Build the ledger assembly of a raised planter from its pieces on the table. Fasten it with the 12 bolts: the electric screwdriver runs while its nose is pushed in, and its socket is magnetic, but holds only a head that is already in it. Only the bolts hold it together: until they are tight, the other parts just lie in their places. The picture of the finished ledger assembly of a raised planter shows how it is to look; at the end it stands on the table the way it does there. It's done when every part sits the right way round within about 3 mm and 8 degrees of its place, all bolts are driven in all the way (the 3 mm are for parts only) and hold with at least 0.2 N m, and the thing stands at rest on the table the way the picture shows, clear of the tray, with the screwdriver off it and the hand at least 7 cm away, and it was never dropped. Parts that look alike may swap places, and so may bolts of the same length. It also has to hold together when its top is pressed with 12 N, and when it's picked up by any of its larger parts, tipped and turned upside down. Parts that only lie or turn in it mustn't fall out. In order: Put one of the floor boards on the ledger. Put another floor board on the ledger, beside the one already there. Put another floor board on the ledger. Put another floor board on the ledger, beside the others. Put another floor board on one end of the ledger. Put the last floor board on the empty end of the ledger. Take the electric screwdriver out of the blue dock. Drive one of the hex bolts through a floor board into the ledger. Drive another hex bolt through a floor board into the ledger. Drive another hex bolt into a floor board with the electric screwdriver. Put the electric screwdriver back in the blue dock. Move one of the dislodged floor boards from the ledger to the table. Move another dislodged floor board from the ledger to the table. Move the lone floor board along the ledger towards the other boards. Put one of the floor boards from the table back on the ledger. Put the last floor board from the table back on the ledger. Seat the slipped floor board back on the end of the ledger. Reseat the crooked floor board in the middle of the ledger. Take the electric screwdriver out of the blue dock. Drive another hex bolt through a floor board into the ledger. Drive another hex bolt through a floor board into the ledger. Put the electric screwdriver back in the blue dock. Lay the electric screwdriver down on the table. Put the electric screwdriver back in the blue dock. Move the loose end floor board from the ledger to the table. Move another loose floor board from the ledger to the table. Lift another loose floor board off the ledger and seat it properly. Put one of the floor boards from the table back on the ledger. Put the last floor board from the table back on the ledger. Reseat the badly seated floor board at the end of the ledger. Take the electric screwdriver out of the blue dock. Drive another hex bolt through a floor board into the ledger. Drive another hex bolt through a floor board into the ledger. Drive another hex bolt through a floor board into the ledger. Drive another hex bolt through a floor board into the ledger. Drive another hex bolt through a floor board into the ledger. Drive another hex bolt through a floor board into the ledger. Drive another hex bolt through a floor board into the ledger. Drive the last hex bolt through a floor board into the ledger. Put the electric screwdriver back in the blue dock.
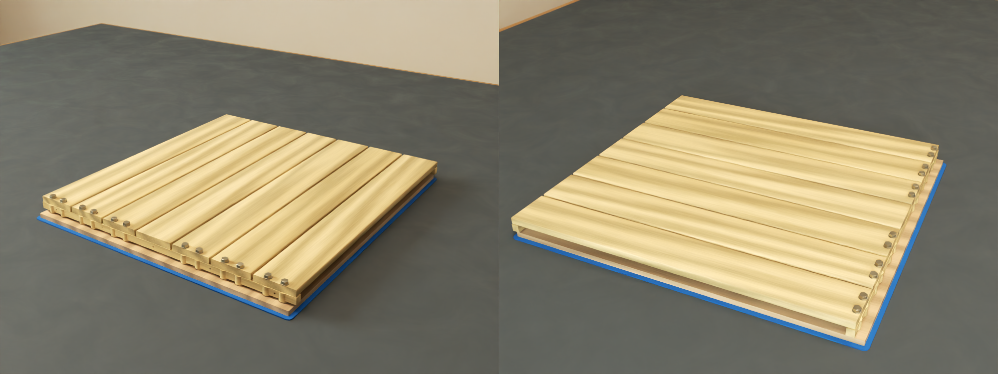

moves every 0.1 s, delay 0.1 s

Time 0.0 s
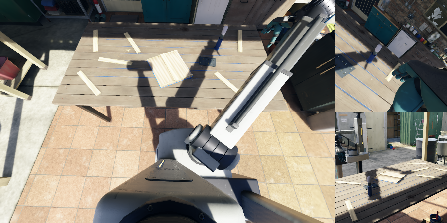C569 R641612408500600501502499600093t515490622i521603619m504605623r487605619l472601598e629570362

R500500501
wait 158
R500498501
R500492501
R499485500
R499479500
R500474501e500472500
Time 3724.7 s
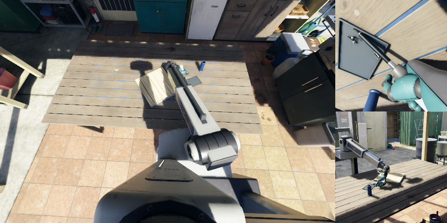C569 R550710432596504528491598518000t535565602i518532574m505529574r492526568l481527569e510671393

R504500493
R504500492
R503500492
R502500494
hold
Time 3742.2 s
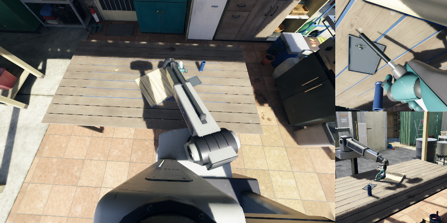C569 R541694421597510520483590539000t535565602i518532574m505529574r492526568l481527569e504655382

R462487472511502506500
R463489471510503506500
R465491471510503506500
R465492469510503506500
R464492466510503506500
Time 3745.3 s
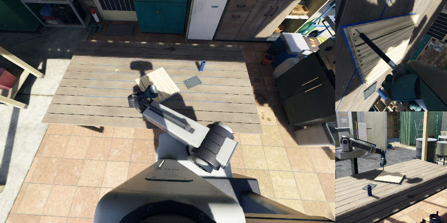C569 R485687360593531519470537588000t535566601i518532574m505529574r491526568l481527569e467649314

R506502501
R507503501
R505502501
Rr500501488
R501501502
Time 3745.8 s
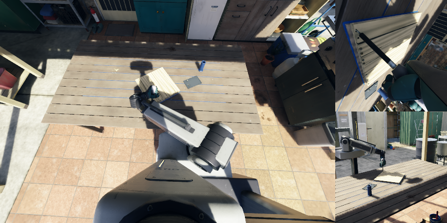C569 R487689360593531519470537588000t535566601i518532574m505529574r491526568l481527569e469650314

hold
R501501501
hold
Rt499501499
R501500501
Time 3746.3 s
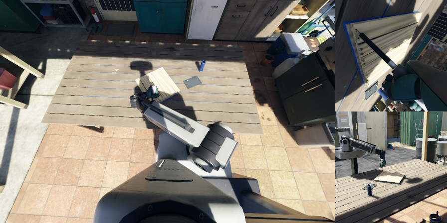C569 R487689360593531519470537588000t535565601i518532574m505529574r492526568l481527569e469651314

hold
R502500502t499502500
R502501502
hold
R501500501t499502499
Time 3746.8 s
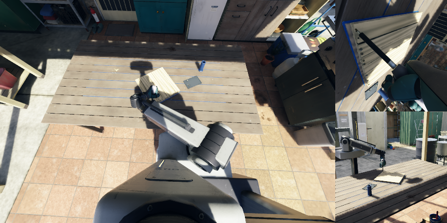C569 R487690360593532519470537588000t535565602i518532574m505529574r492526568l481527569e469651315

hold
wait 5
R500499501
R500498500t499503498
R501498500r500502488
hold
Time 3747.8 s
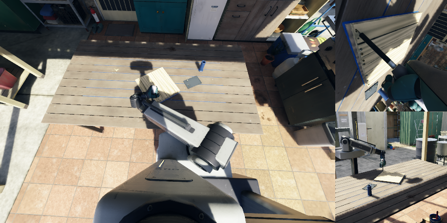C569 R487689360593531519470537588000t535565602i518532574m505529574r492526568l481527569e469651314

R501499501
hold
hold
hold
Rr500501488
hold
Rl501500480
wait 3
Rt499502499
Rl502501480
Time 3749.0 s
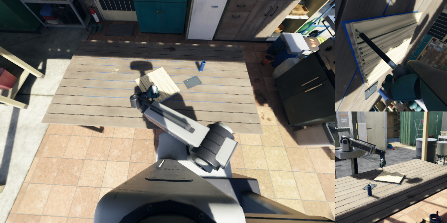C569 R487689360593531519470537588000t535565602i518532574m505529574r492526568l480527569e469651314

hold
R502500502500501501500
hold
R501501501r499501488
R501501501499500501500
hold
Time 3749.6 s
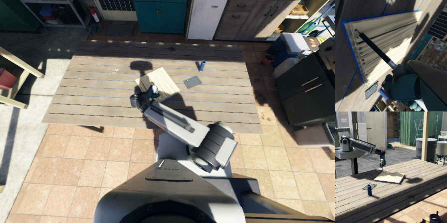C569 R488690360593532518470537588000t535565602i518532574m505529574r491526568l481527569e469651315

hold
R502500501
R502501502
R502501502
R502501502
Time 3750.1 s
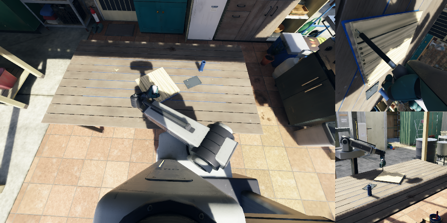C569 R488690361593532518470537588000t535565602i518532574m505529574r491526568l481527569e469651315

R501500501501500500500r500501488
R497496497505500497500
R493492492509500493500
R490490489512500491500
R488490488513500490500
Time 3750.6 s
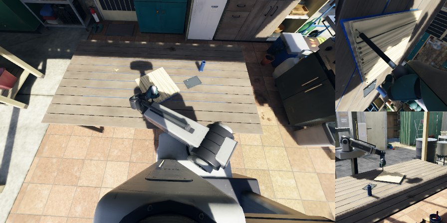C569 R485687358595522521473529592000t535565602i518532574m505529574r492526568l481527569e465655310

R489492487512500490500
R490495487510500491500
R494497491507500495500
R499500497502501498500
hold
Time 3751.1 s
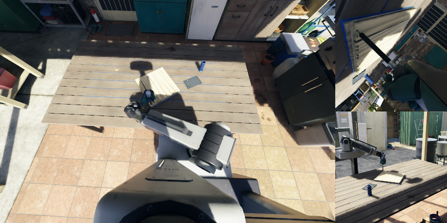C569 R481684352597506524476517595000t535565602i518532574m505529574r492526568l481527569e459662304

R502500502
R502500502l501500480
R503500502
R502500502
hold
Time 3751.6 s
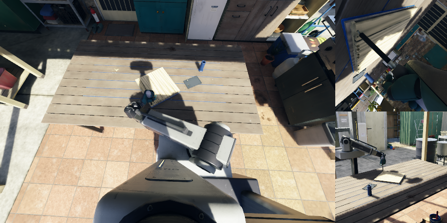C569 R482685353597506523476518595000t535565602i518532574m505529574r492526568l480527569e460662305

Rl502501480
hold
hold
Rt498502499
hold
hold
hold
hold
hold
hold
hold
hold
hold
hold
Rt499502499
hold
hold
hold
hold
hold
Rt499501499
hold
hold
hold
Rt499502499
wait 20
Rl501500480
Rt499503499
hold
hold
hold
Rl502501480
R502500501
hold
hold
Rt499502498
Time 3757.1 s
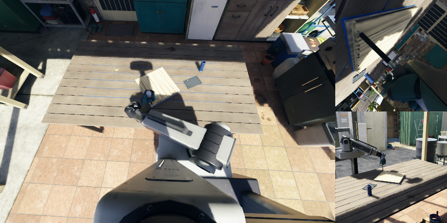C569 R482685353597506523476518595000t535566602i518532574m505529574r492526568l480527569e460662305

hold
hold
Rt499502499
hold
hold
hold
hold
hold
hold
hold
Rt499501500
hold
hold
hold
Rt499502499
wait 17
Rt499503498
hold
hold
hold
hold
hold
hold
Rt498502499
hold
Rl501500480
hold
R501501501t499502499
hold
R501501501
R501501501l502501480
R502501501
hold
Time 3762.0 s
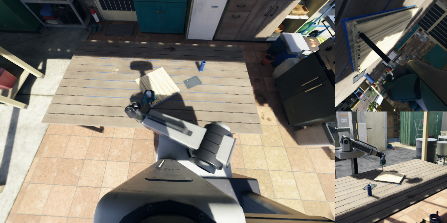C569 R482685353597506523476518595000t535566602i518532574m505529574r492526568l481527569e460662305

hold
hold
hold
hold
hold
hold
hold
Rt499501500r500500488
hold
hold
Rt499502499
Rr500501488
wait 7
Rt499502498
Rl501501481
hold
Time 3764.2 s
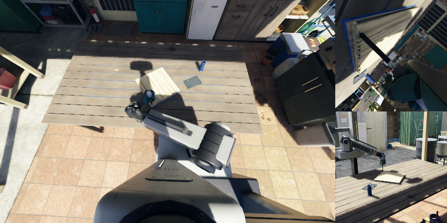C569 R482686353597506523476518595000t535565601i518532574m505529574r492526568l480527569e460662305

Rt499502499
hold
hold
hold
hold
Rl502501480
hold
hold
hold
hold
Rr499502488
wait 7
Rr500501488
hold
Rt499503499
hold
hold
hold
hold
Rl501500480
R501500500
hold
R502501501
R502502501t498502499l502501480
hold
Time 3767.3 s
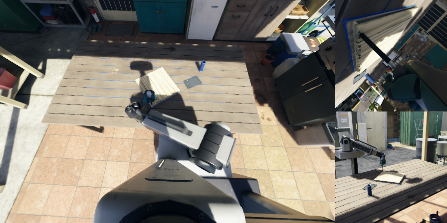C569 R482686353597507523476518595000t535566602i518532574m505529574r492526568l480527569e460662305

R502502501
R501502501
R501502501t499502499r500502488
R501502501
R502503501
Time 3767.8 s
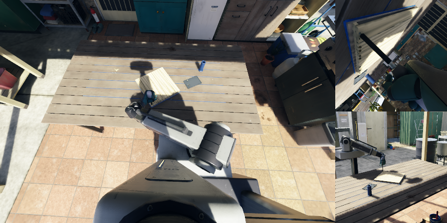C569 R482686353597507523476518595000t535565602i518532574m505529574r492526568l480527569e460662305

hold
R501502501
hold
R501502501
hold
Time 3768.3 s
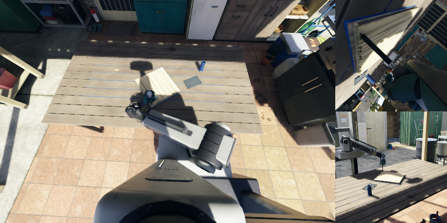C569 R482687353597507523476518595000t535565602i518532574m505529574r492526568l480527569e460663305

R501502501
Rr500501488
hold
hold
hold
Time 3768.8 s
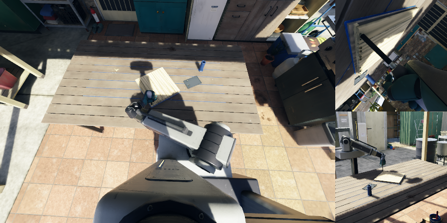C569 R482687353597507523476518595000t535565602i518532574m505529574r492526568l480527569e460663305

R502502500
hold
hold
R501502501
hold
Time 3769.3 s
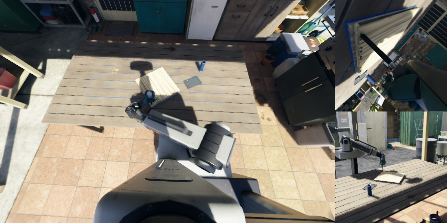C569 R483687353597508523476518595000t535565602i518532574m505529574r492526568l480527569e460663305

hold
hold
R502503501l502500479
hold
hold
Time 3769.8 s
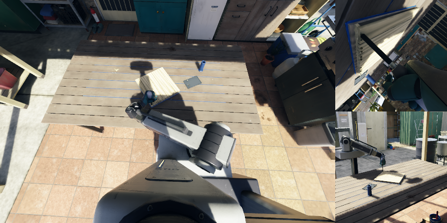C569 R483687353597508523476518595000t535565602i518532574m505529574r492526568l480527569e461663305

R501500501500500499500t499501498
hold
hold
hold
hold
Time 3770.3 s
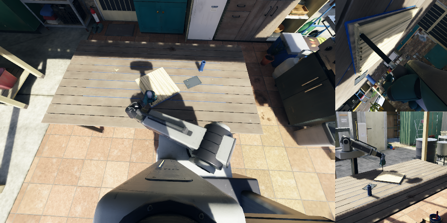C569 R483687353597508523476518595000t535565601i518532574m505529574r492526568l480527569e461663305

Rt499502500
hold
Rl502501479
R501501501500500498500
hold
R501502501
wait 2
